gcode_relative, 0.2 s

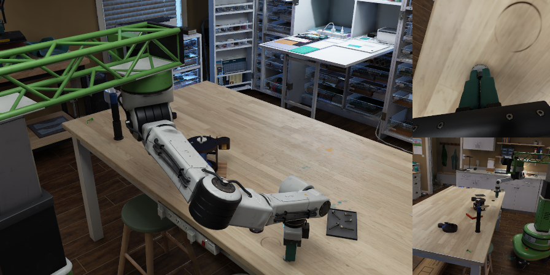R 526 -367 17, 0 0 -100, 84 55 0, 7. Base. Camera -340 -873 896, 64 63 -44, 69 -72 -2

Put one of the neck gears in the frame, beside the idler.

G91 G1 X3.1 Y5.1 Z11.3 A0.0 B0.0 C-0.7 S4.3
